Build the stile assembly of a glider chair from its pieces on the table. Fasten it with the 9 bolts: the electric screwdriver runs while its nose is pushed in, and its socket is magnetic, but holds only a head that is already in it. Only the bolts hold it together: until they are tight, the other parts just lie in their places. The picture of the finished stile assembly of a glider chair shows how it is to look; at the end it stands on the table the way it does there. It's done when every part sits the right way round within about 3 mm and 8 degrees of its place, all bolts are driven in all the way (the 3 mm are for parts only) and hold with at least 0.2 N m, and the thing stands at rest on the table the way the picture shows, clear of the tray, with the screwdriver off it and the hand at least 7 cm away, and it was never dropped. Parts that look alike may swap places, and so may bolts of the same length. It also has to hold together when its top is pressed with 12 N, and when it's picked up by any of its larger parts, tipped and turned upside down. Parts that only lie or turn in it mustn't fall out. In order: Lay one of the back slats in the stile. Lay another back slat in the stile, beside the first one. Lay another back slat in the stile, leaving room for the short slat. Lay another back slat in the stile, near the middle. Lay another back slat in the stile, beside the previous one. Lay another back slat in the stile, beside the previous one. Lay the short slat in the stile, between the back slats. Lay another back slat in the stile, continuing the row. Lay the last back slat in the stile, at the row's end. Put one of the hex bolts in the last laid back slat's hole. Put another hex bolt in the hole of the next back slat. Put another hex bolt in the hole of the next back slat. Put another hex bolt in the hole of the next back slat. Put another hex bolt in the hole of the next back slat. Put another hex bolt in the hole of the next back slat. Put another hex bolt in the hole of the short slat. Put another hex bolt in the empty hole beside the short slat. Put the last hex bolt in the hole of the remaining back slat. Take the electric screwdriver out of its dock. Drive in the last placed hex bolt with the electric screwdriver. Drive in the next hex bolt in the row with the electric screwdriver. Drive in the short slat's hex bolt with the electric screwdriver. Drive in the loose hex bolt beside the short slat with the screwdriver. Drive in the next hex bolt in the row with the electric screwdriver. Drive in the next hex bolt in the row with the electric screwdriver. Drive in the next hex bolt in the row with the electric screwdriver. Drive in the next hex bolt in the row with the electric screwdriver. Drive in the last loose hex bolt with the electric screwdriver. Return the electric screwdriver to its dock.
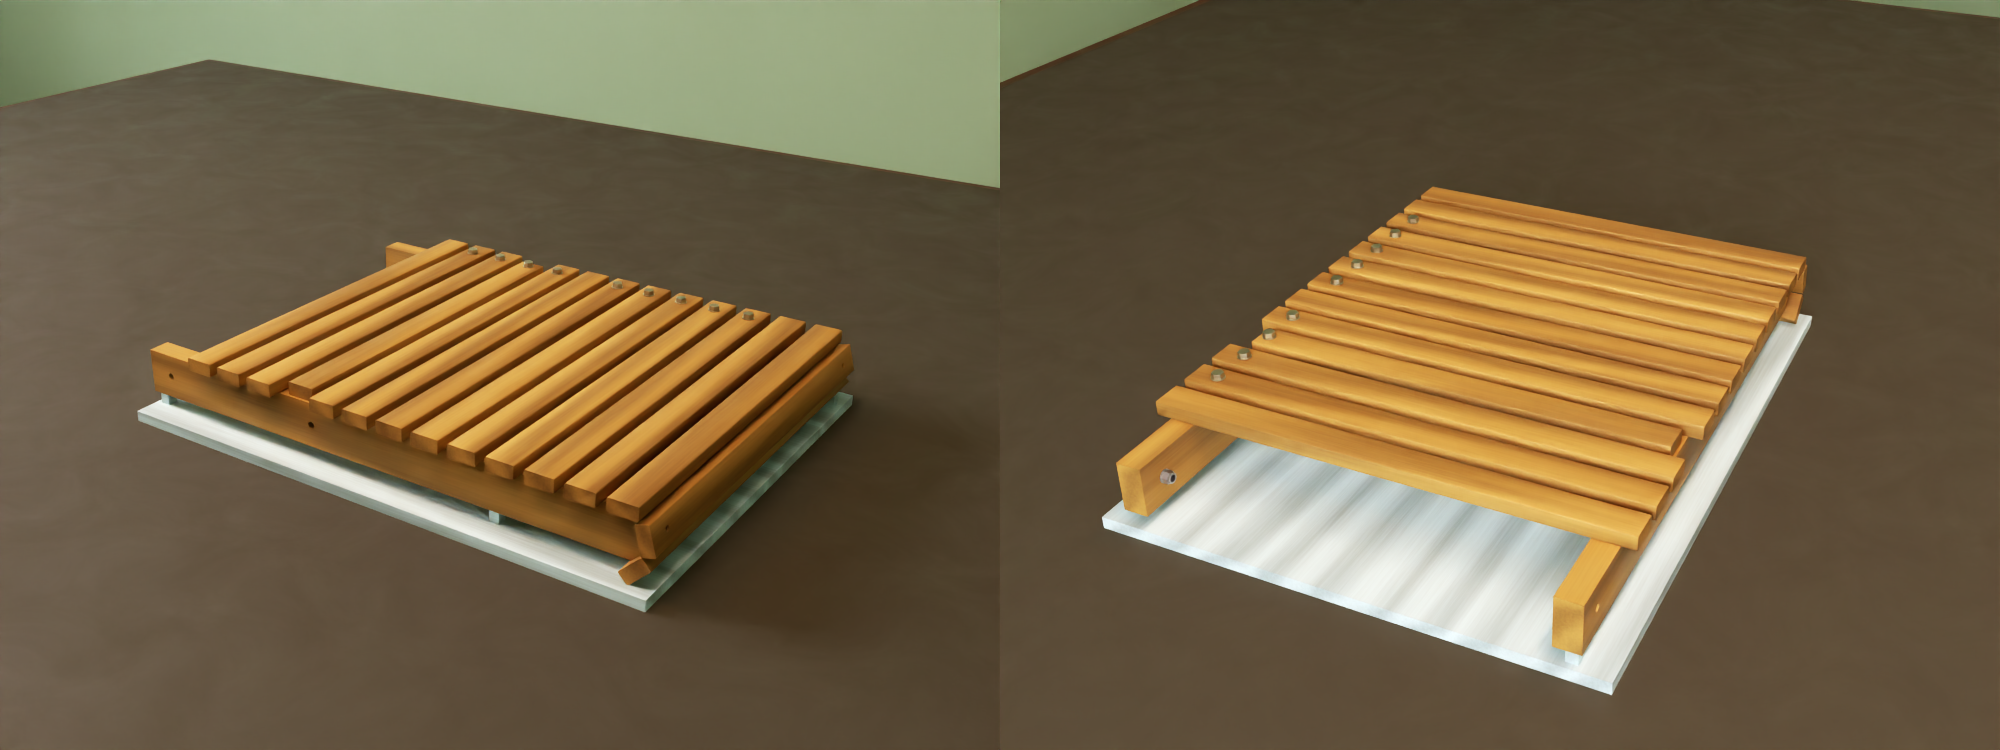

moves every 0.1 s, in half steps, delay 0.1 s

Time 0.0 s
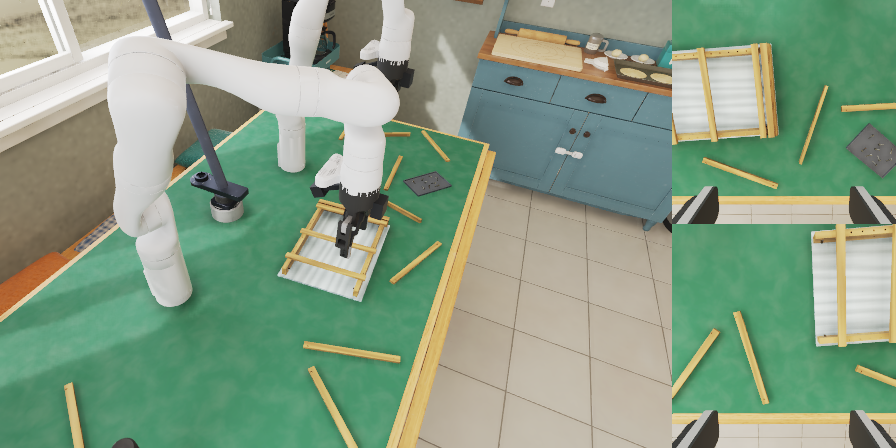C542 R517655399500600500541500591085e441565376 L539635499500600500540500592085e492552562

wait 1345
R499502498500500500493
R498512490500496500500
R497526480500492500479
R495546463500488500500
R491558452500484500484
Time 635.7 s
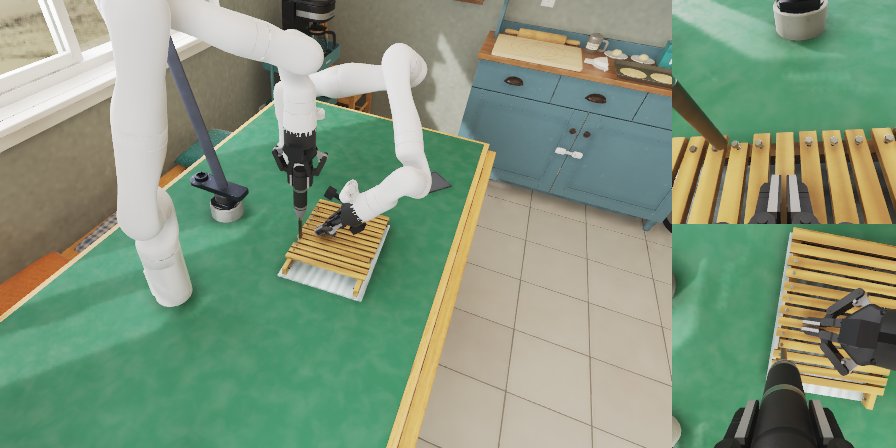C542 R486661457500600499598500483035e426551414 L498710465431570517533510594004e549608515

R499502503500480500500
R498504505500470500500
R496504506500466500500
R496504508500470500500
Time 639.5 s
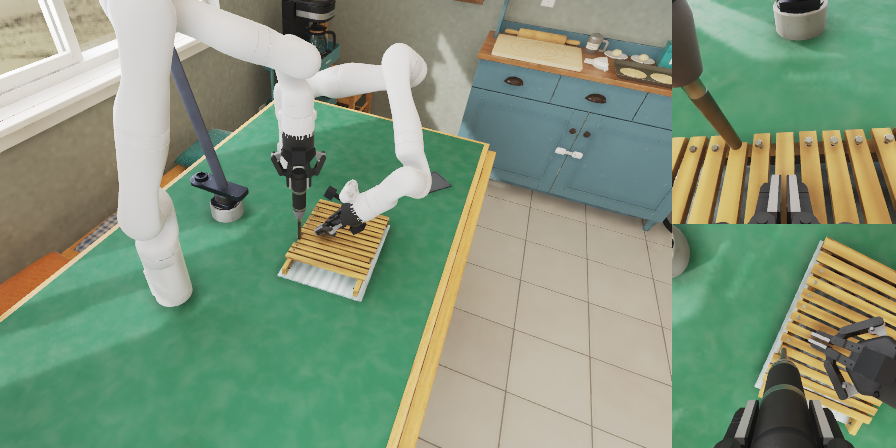C542 R485665459500600499600500508035e428552415 L498710465431570517533510594004e549608515

hold
R500502500
R500506500
R500510500
R500510500
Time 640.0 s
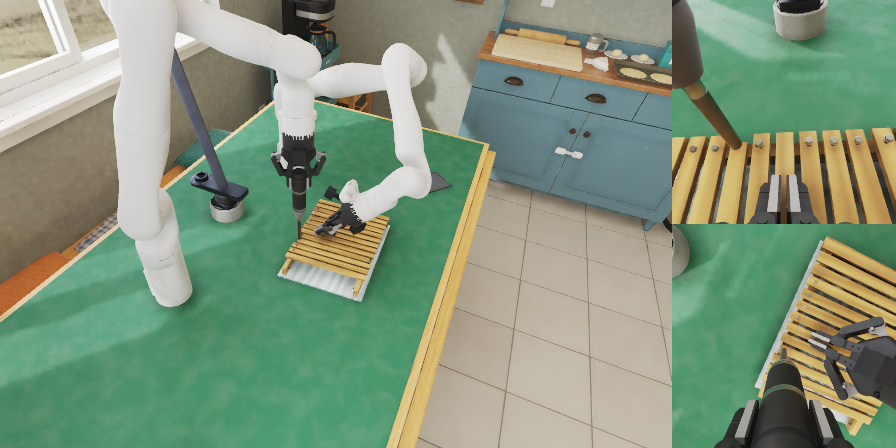C542 R485665459500600499600500508035e428552415 L498710465431570517533510594004e549608515

hold
R499508498
R499510498
R500510500
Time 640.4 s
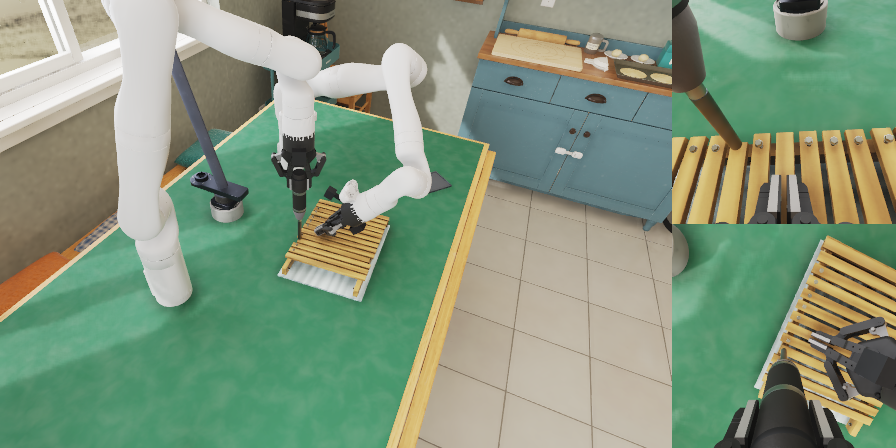C542 R485666459500600499600500508035e429552415 L498710465431570517533510594004e549608515

R500510500
R499510498
R497512499
hold
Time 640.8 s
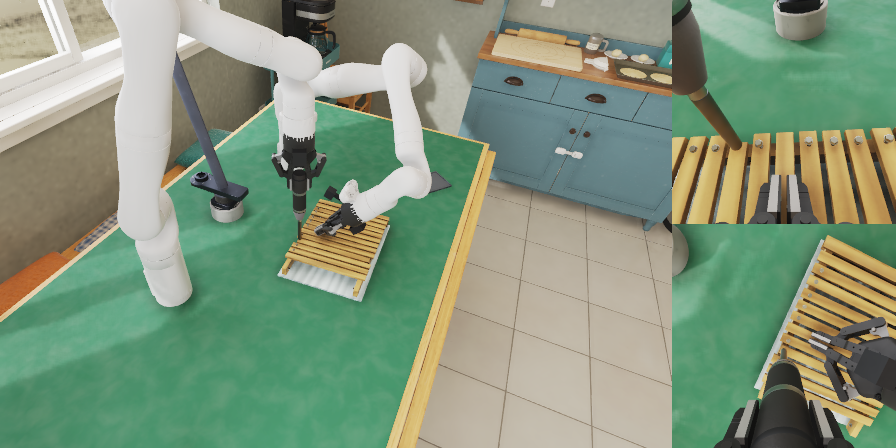C542 R485666459500600499600500508035e429552415 L498710465431570517533510594004e549608515

hold
hold
hold
hold
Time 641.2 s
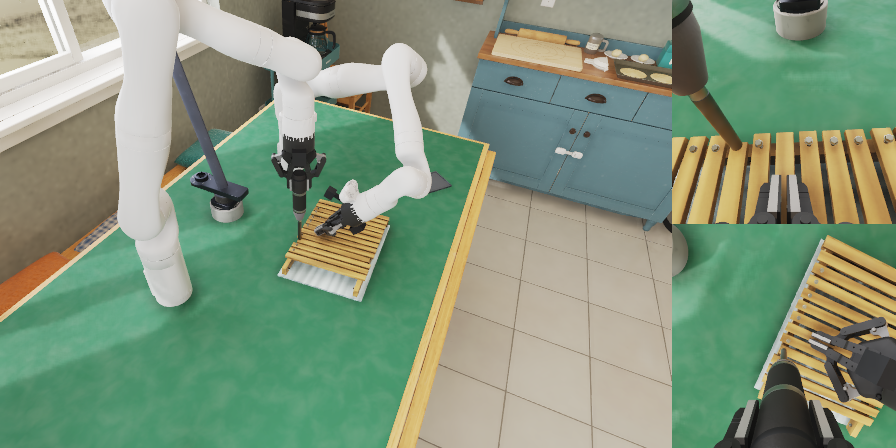C542 R485666459500600499600500508035e429552415 L498710465431570517533510594004e549608515

R499512498
hold
hold
hold
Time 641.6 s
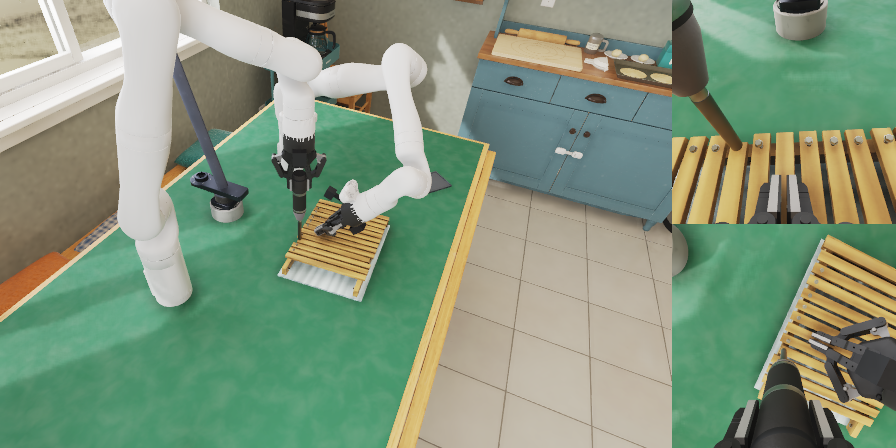C542 R485666459500600499600500508035e429552415 L498710465431570517533510594004e549608515

hold
hold
hold
R497512499
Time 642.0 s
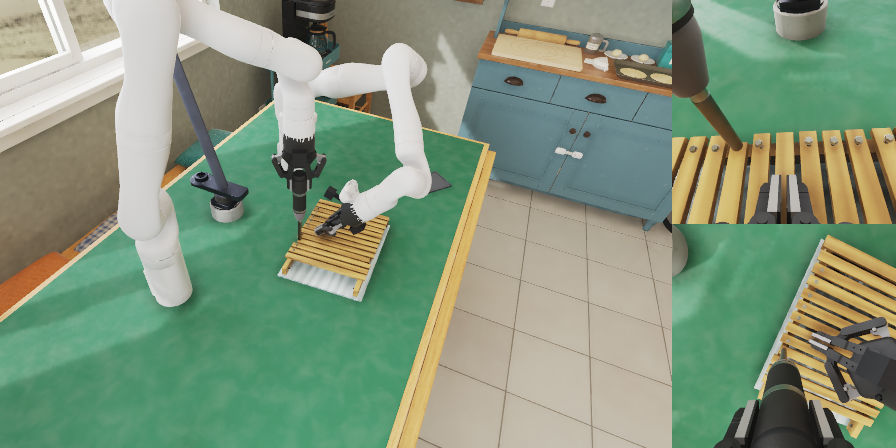C542 R485666459500600499600500508035e430552415 L498710465431570517533510594004e549608515

hold
hold
hold
hold
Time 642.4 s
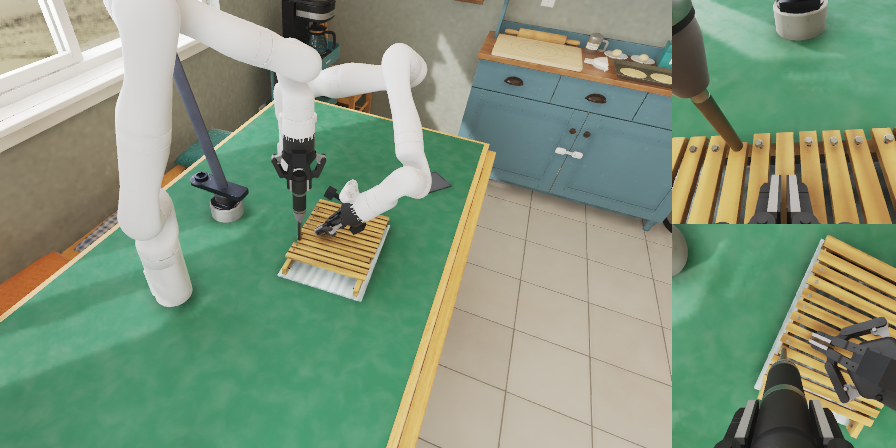C542 R485666459500600499600500508035e429552415 L498710465431570517533510594004e549608515

hold
hold
hold
hold
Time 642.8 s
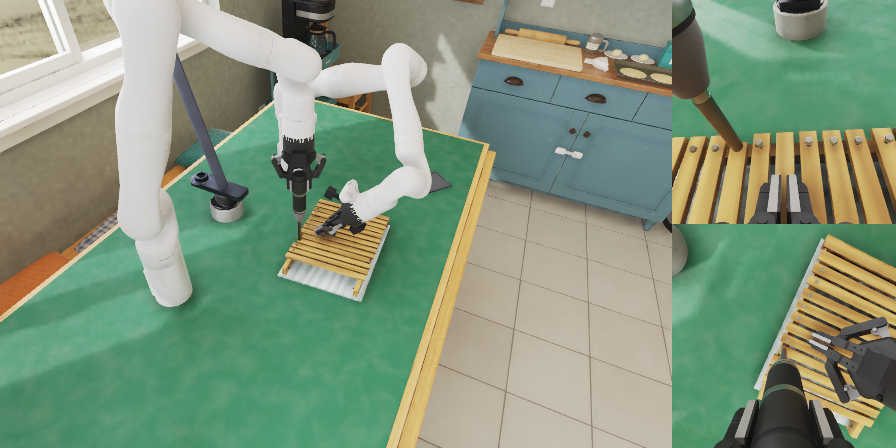C542 R485667459500600499600500508035e429552415 L498710465431570517533510594004e549608515

hold
hold
R500510500
hold
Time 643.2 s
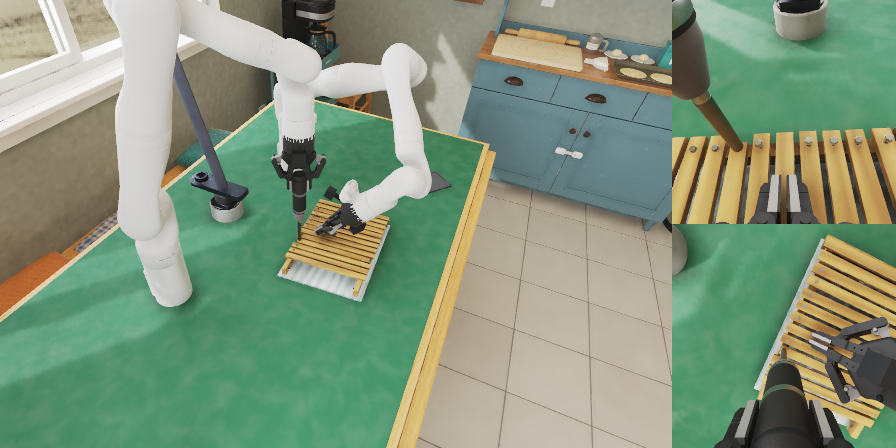C542 R485667459500600499600500508035e429552415 L498710465431570517533510594004e549608515

hold
R497512499
R497510499
hold
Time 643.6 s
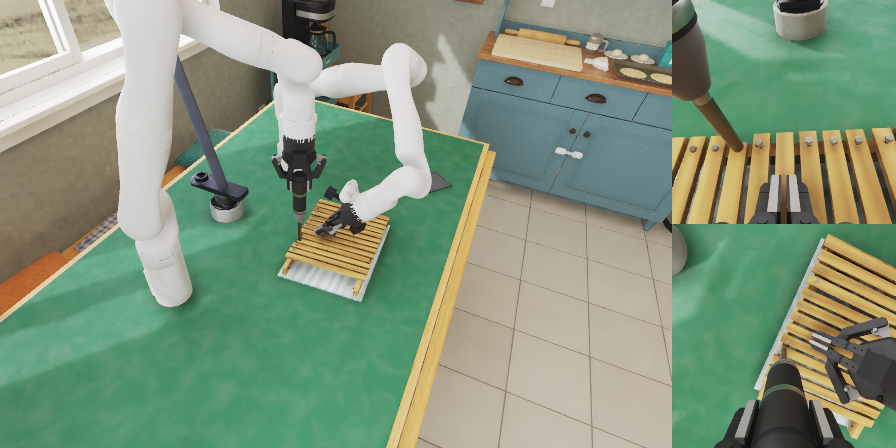C542 R485667459500600499600500508035e430552415 L498710465431570517533510594004e549608515

hold
hold
R500512500
hold
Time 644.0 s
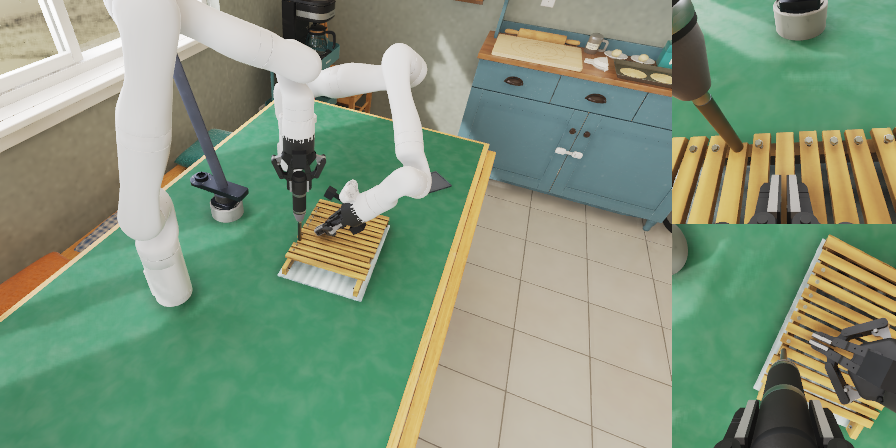C542 R485667459500600499600500509035e430552415 L498710465431570517533510594004e549608515

hold
R497512499
hold
hold
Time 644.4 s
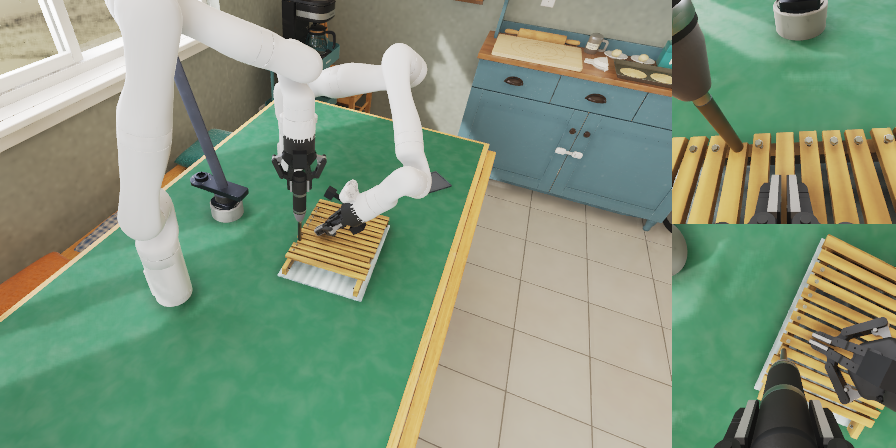C542 R485667459500600499600500508035e430552415 L498710465431570517533510594004e549608515

hold
hold
hold
hold
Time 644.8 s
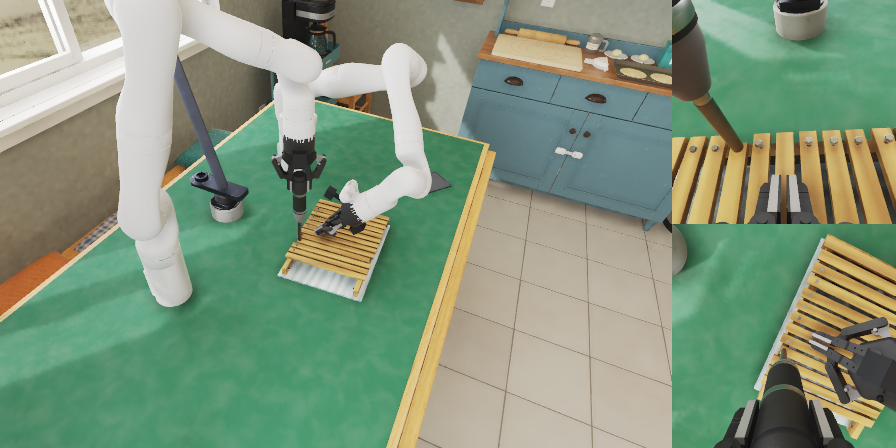C542 R485667459500600499600500508035e430552415 L498710465431570517533510594004e549608515

hold
hold
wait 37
R497504499
R497492499
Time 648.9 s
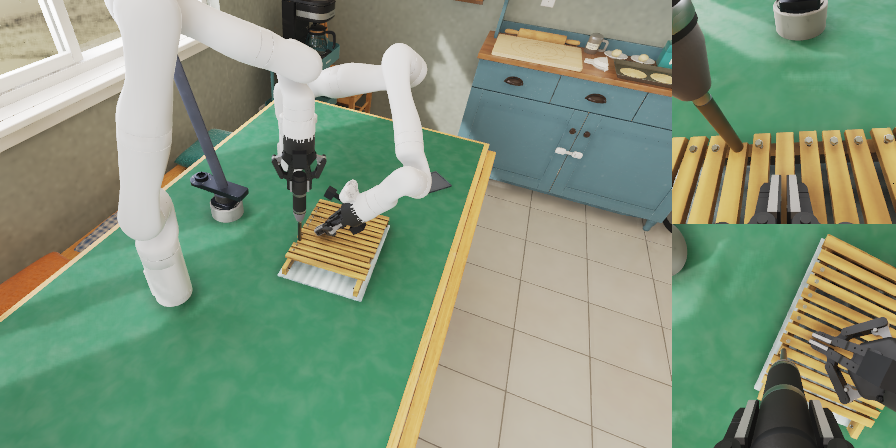C542 R485667459500600499600500508035e430552415 L498710465431570517533510594004e549608515

R500480500
R501476504
R507472508
R512484515
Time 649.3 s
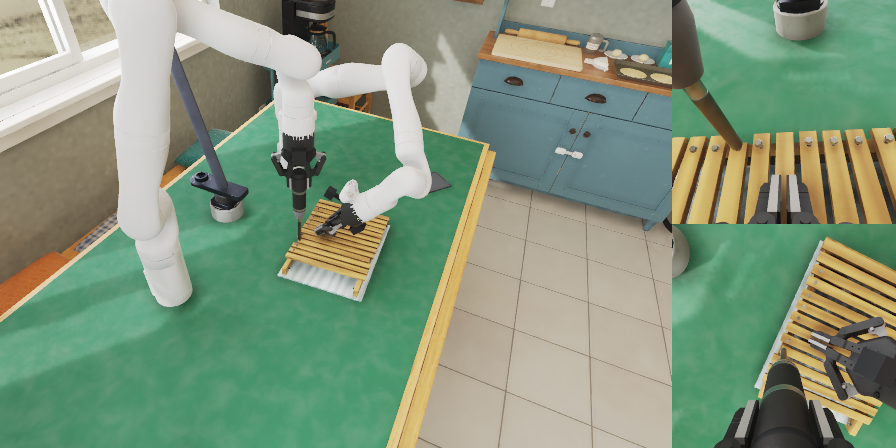C542 R485664460500600499600500508035e428552415 L498710465431570517533510594004e549608515

R511496513
hold
hold
hold
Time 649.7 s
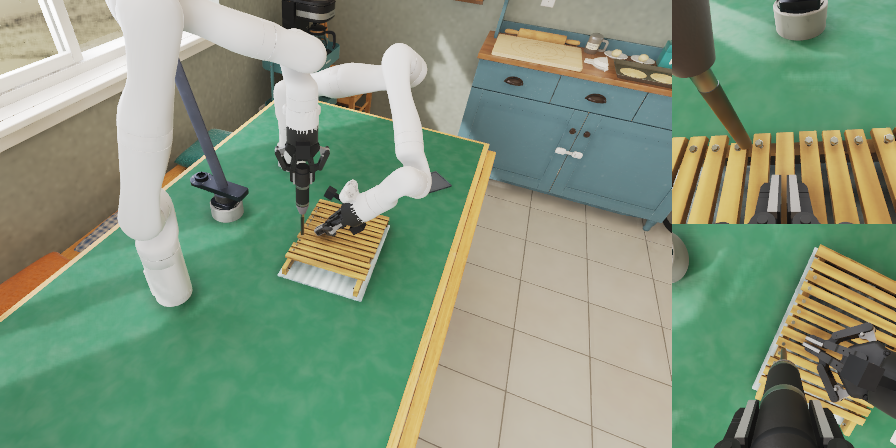C542 R487662462500600499600500508035e430552415 L498710465431570517533510594004e549608515

R500496500
hold
hold
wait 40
R501498502500502500500
